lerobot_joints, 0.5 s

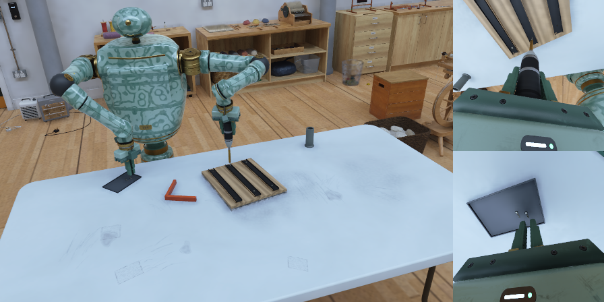R joints 103 4 -137 109 -115 51 -139, 347 -47 43, 0 0 -100, -80 60 0, 9. L joints 76 83 -77 123 -131 122 -16, 314 398 203, -26 6 -96, -25 -97 0, 37. Torso joints 332. Base. Camera 1844 425 893, -89 -2 -46, 0 100 -5
{"right_j1.pos": 103.2, "right_j2.pos": 3.5, "right_j3.pos": -137.4, "right_j4.pos": 108.9, "right_j5.pos": -114.7, "right_j6.pos": 51.0, "right_j7.pos": -139.4, "right_grip.pos": 8, "left_j1.pos": 76.5, "left_j2.pos": 82.6, "left_j3.pos": -77.5, "left_j4.pos": 122.8, "left_j5.pos": -131.5, "left_j6.pos": 122.3, "left_j7.pos": -16.1, "left_grip.pos": 34, "t1.pos": 332.5, "forward.pos": 0.0, "left.pos": 0.0, "turn_left.pos": 0.0}

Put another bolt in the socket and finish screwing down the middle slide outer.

{"right_j1.pos": 103.2, "right_j2.pos": 3.5, "right_j3.pos": -137.4, "right_j4.pos": 108.9, "right_j5.pos": -114.8, "right_j6.pos": 51.0, "right_j7.pos": -139.4, "right_grip.pos": 17, "left_j1.pos": 75.7, "left_j2.pos": 82.1, "left_j3.pos": -77.7, "left_j4.pos": 122.4, "left_j5.pos": -131.5, "left_j6.pos": 121.2, "left_j7.pos": -15.4, "left_grip.pos": 25, "t1.pos": 332.6, "forward.pos": 0.0, "left.pos": -0.2, "turn_left.pos": 0.0}
